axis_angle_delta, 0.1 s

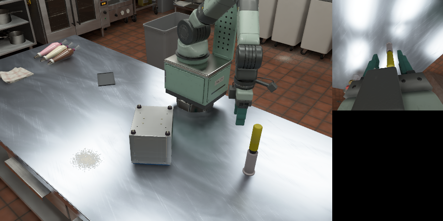R 302 400 260, 0 1 -100, -82 -58 0, 54. Camera 1136 790 892, -62 -54 -57, -66 75 0

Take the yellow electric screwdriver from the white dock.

position: -2.3 3.2 0.5; rotation: 0.00 0.00 1.00 15.5; gripper: 5.7
